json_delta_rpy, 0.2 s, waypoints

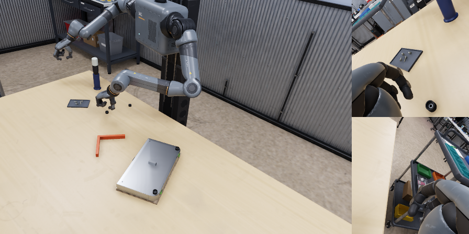R 449 -470 134, 0 0 -100, 97 -24 0, 15, tips 17 25 107, 26 68 109, 6 43 75, -13 41 67. L 425 62 51, 0 -2 -100, -48 88 -2, 15, tips 17 -25 107, 26 -68 109, 6 -44 75, -13 -41 66. Base. Camera 923 1168 848, -55 -60 -57, -77 63 9

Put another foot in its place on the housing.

{"right": {"position": {"x": 0.0, "y": 0.2, "z": -0.1}, "thumb": {"thumb_x": -0.1, "thumb_y": -0.2, "thumb_z": 0.0}, "index": {"index_x": -0.3, "index_y": 0.1, "index_z": 0.0}, "middle": {"middle_x": 0.0, "middle_y": 0.0, "middle_z": 0.1}, "ring": {"ring_x": -0.1, "ring_y": 0.1, "ring_z": -0.2}}, "left": {"position": {"x": 0.3, "y": -16.5, "z": -17.6}, "rotation": {"roll": -0.3, "pitch": 0.1, "yaw": -3.9}, "thumb": {"thumb_x": 0.1, "thumb_y": -0.7, "thumb_z": 0.0}, "index": {"index_x": -0.3, "index_y": -0.1, "index_z": 0.0}, "middle": {"middle_x": 0.0, "middle_y": 0.0, "middle_z": -0.4}, "ring": {"ring_x": -0.1, "ring_y": 0.3, "ring_z": -0.6}}}
